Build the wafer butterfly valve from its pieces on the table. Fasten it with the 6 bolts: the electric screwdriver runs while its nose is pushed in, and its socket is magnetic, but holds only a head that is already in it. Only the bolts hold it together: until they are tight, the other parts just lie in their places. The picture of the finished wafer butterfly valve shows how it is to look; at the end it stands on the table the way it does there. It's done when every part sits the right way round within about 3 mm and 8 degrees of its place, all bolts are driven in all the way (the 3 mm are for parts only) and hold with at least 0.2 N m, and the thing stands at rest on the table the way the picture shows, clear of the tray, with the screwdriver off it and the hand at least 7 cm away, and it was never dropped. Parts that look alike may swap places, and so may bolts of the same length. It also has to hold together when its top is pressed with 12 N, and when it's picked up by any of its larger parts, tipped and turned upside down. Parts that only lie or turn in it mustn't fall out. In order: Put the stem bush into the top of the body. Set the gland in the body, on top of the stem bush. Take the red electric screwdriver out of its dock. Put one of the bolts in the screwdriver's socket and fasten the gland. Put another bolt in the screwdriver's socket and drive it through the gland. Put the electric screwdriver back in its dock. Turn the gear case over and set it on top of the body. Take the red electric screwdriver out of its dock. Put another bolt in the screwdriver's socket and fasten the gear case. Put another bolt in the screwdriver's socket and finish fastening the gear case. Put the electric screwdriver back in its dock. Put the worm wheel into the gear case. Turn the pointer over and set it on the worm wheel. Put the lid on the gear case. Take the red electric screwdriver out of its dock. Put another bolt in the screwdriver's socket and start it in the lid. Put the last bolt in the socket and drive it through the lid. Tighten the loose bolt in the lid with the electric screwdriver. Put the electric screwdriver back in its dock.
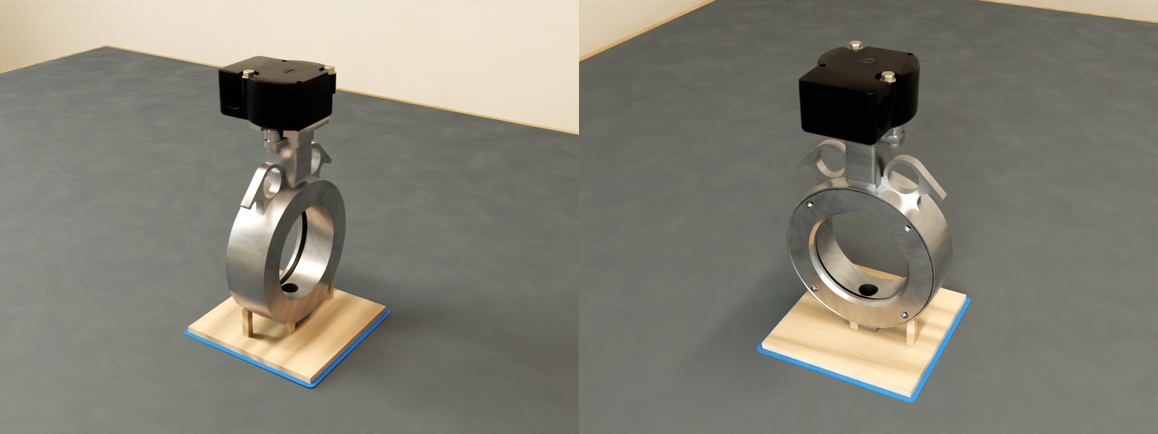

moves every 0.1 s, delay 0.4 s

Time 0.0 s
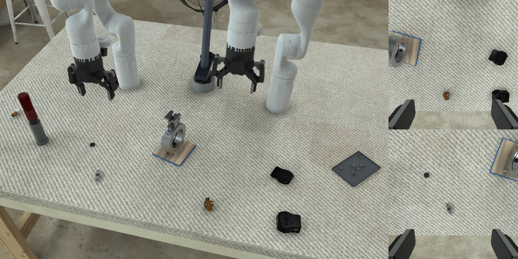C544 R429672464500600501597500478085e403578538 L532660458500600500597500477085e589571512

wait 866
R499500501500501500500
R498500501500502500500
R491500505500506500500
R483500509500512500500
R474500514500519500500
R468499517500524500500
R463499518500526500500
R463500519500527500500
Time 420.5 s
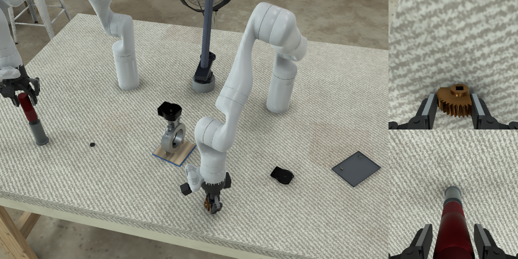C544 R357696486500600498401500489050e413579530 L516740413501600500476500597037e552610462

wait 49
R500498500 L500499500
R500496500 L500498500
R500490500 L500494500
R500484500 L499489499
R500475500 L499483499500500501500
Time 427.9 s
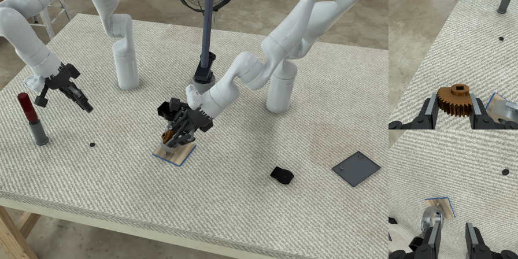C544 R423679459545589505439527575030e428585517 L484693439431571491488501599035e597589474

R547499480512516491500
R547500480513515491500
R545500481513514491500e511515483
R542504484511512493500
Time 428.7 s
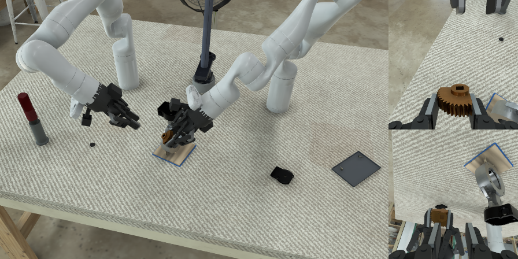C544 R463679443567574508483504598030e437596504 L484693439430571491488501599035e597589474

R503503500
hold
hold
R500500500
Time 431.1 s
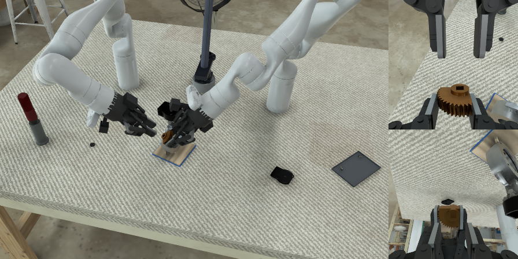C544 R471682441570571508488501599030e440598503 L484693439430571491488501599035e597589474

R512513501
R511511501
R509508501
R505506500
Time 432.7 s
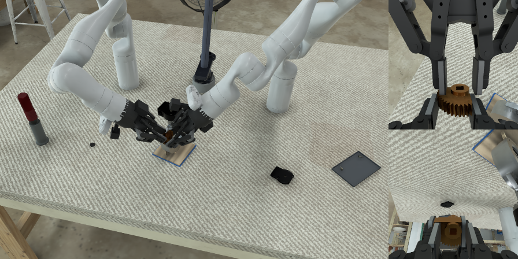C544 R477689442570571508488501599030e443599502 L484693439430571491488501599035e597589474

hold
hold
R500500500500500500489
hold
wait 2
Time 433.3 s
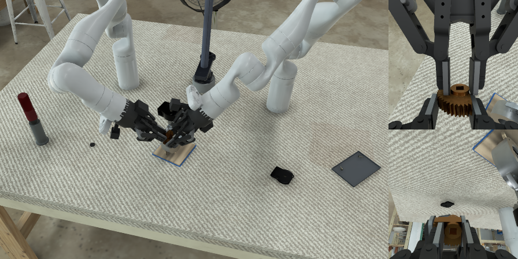C544 R477689442570571508488501599022e443599502 L484693439430571491488501599035e597589474

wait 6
L500500500500500500514
L500500500500500500513
hold
hold
hold
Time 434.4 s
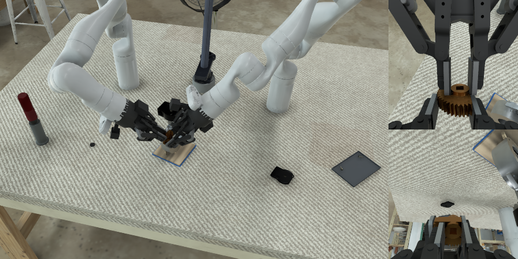C544 R477689442570571508488501599020e443599502 L484693439430571491488501599035e597589474

hold
hold
hold
hold
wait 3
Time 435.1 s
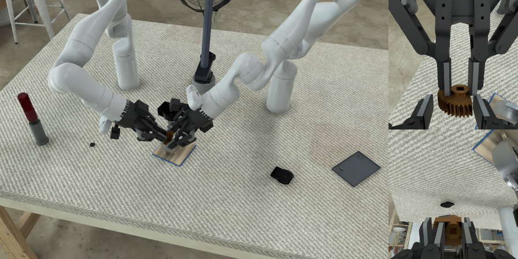C544 R477689442570571508488501599020e443599502 L484693439430571491488501599048e597589474

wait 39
R499499500 L500499500
R498498500 L502498500
R495495499 L504495501
R492492499499499500500 L507492501
R490488501497497501500 L510489502
R492487503494493502500 L515488500
R496488506489489504500e505490511 L517487501
R500492509486484505500 L521490498
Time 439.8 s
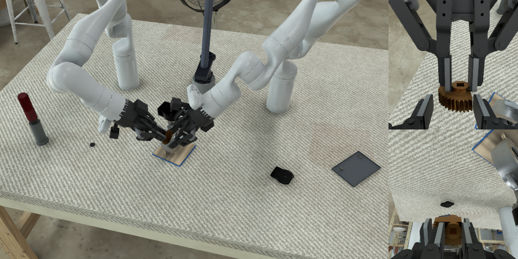C544 R476688442570571508488501599020e442598502 L485692440430571491488501599048e598588476

R504493511484482505500 L528498494
R504493511483480506500 L536506489
R504492512483479506500 L541513486
R504493512484479507500 L539515486
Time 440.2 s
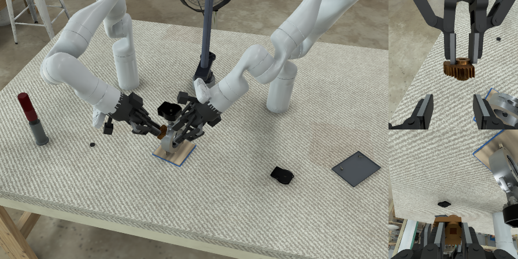C544 R473683444566575508475512596020e443594507 L492686440431571491488501599048e604585482

R504494511485479507500 L531514488
R504493512486479506500 L521510492
R503494512487478506500 L512506496
R504495512487478507500 L506502497
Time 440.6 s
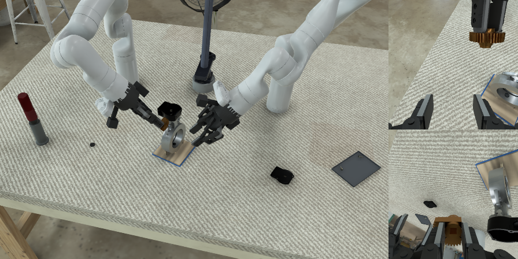C544 R474681449557582507446531579020e446588515 L507689435431571491488501599048e617589481

R505497513488477507500 L502501499
R504498513488477507500e507491518
R504500514488475507500
R505499514488474507500
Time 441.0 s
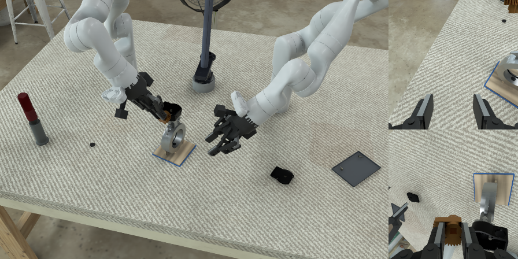C544 R476678453547588506422539550020e447584523 L515693432430571491489501599048e622592480

R504499514490475508500
R505500514492475508500
R504500513492475507500
R504500513493475507500
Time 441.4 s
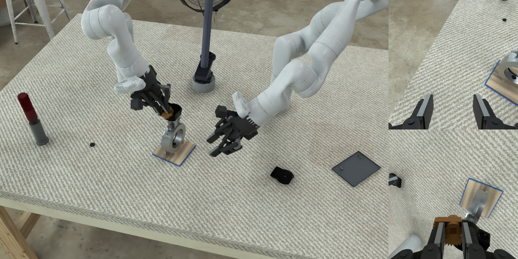C544 R477678459536593504407535511020e449580531 L516693432430571491488501599048e622592480

R504500513494476507500
R505499512494475507500
R505500513495475508500
R505500514496475508500
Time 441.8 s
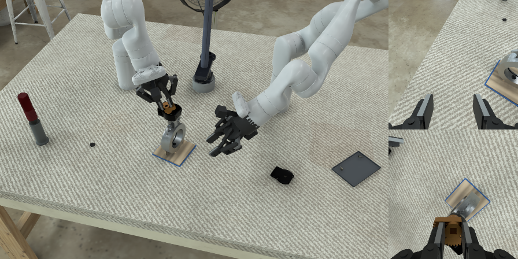C544 R479678464524597503407524472020e450577537 L516693432430571491488501599048e622592480

R504500513496475508500e506498510
R503501512497476507500
R503505510498480506500
R502509508499486505500
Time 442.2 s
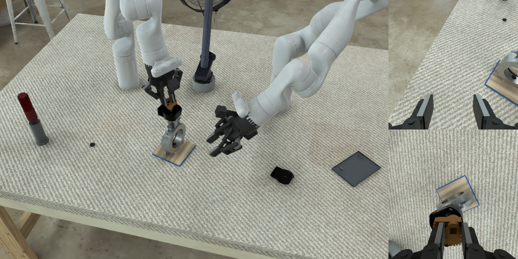C544 R481678469513599502423511438020e451576541 L516693432430571491488501599048e622592480

R502512505500492503500
R501511502
R500507500500499500500
R500502499
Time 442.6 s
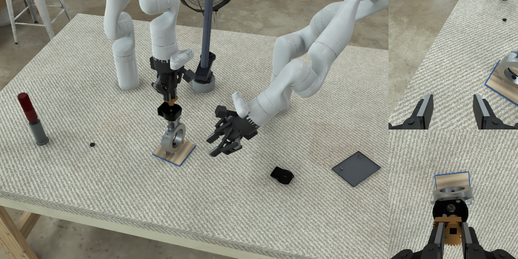C544 R483679474503600500446501416020e453576544 L516693432430571491488501599048e622592480

R499501500
hold
hold
hold
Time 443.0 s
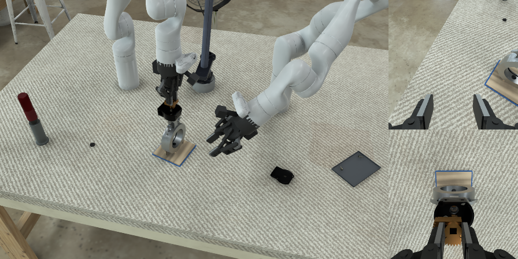C544 R483683474501600500451500413020e454576543 L516693432430571491488501599048e622592480

hold
hold
hold
hold
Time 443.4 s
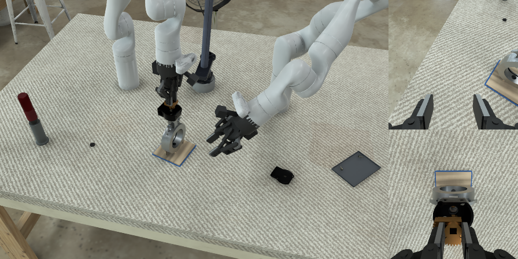C544 R483683474501600500450500413020e454576543 L516693432430571491488501599048e622591480

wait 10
R500500500
R501502500
R500507500
R500513501501500500500
R500514500
R500513499
R500509499
R500505500
R500501500
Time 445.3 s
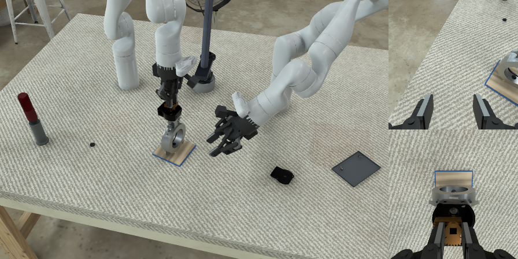C544 R483687475501600501450501413020e455577541 L516693432430571491488501599048e622592480

hold
R500499500
hold
hold
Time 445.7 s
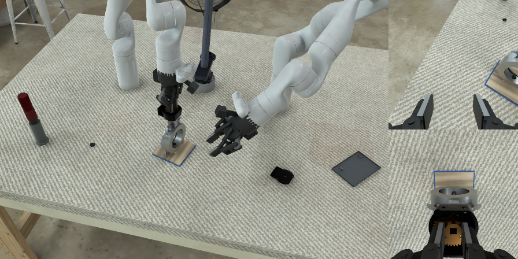C544 R483691474501600501450501413020e456578540 L516693432430571491488501599048e622591480

hold
R500501499
hold
R500502500
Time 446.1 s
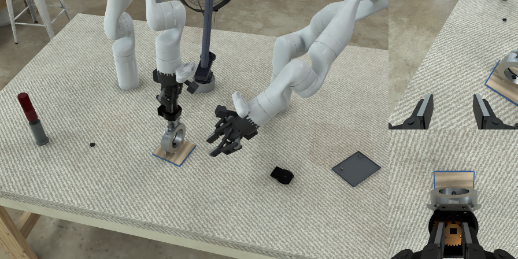C544 R483691474501600501450501413020e455577540 L516693432430571491488501599048e622592480

R500501500
R500502500
hold
R500502500
hold
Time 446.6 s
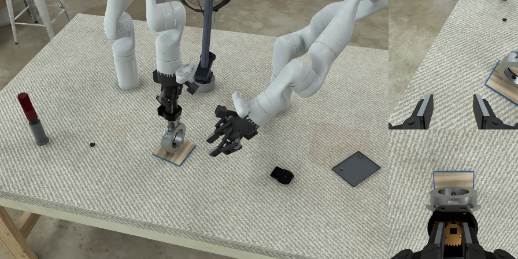C544 R483691474501600501450501413020e456578540 L516693432430571491488501599048e622592480

R500501500
hold
R500502500
hold
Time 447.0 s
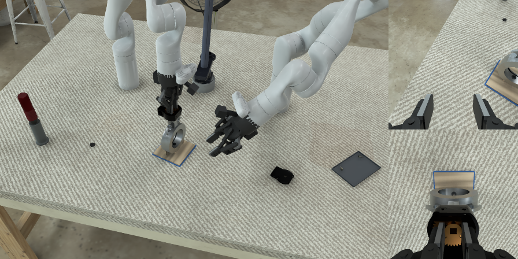C544 R483692474501600501450501413020e456578539 L516693432430571491488501599048e622592480

hold
hold
hold
hold
Re487500492
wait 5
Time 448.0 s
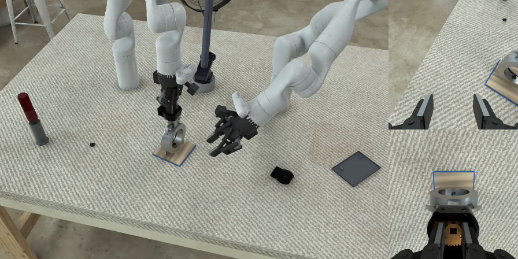C544 R483692474501600500450501413020e453578538 L516693432430571491488501599048e622591480

hold
hold
R500500499
R500500499500500500515
R500500499500500500505
R500500500
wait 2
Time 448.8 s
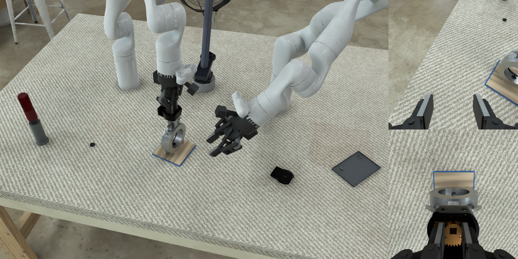C544 R483692474501600501450501413024e453578538 L516693432430571491488501599048e622592480

hold
hold
R500499500
R500498500
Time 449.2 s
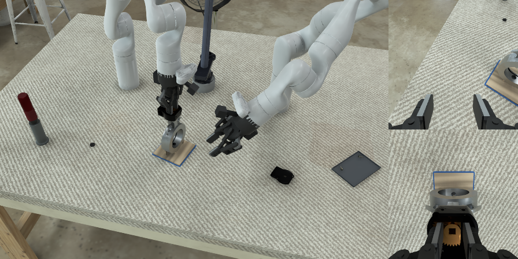C544 R483692474501600501450501413025e452578538 L516693432430571491488501599048e622592480

R500496500
R500496500
hold
hold
hold
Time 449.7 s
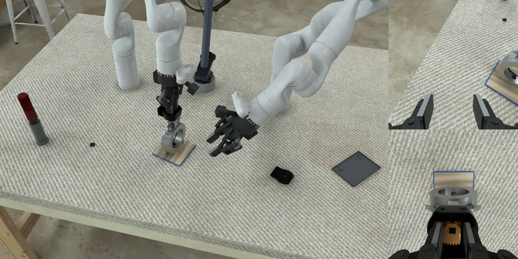C544 R483691474501600501450501413025e452577538 L516693432430571491488501599048e622592480

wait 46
R500499500
R500496501
R499491501
R495487501500502500500
R487487501500505500500
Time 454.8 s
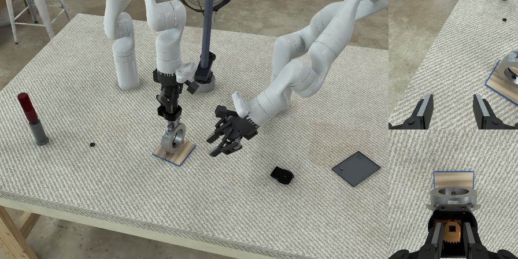C544 R483691474501600501450501413025e452577538 L516693432430571491488501599048e622592480

R476488501500508500500
R464493503500511500500
R454497504500514500489
R450499503500516500500
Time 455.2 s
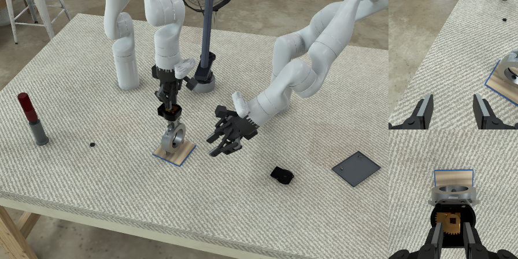C544 R481686475501600500448501415025e450576541 L516693432430571491488501599048e622592480

R450499503500517500500
R449500504500517501500
R449500504500516501500
R453503504500515500500
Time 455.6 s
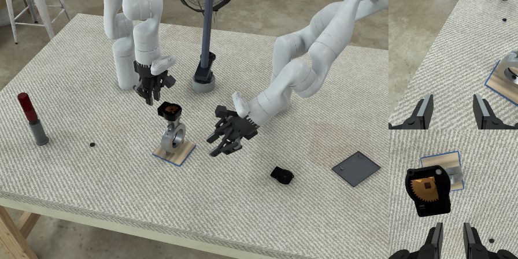C544 R463684476501600500432501427013e443573546 L516693432430571491488501599048e622592480

R457508503500515500500
R461518502500516501500
R464528503500517501500
R468536502500517500500e502506481
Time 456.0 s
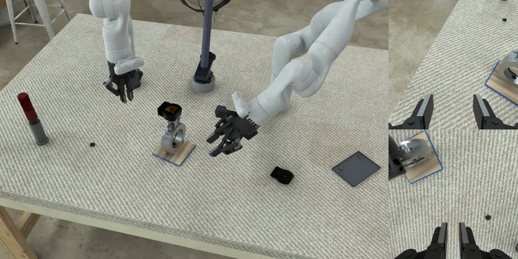C544 R441684478501600500416501445014e437571549 L516693432430571491488501599048e622592480

R470540501500516500500
R471543502500516501500
R472543503499517501500
R473543503499517501500
